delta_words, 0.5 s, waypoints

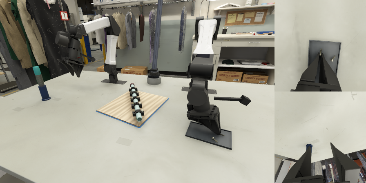R -383 254 859, -26 91 -32, 77 0 -63, 61. L 281 365 433, 22 96 -17, -59 0 -81, 8. Camera 381, -2 41 91, 100 4 0

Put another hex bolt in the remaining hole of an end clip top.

R right 0 tipaway 0 L right 1 up 5 away 2 tipaway 1 close 8
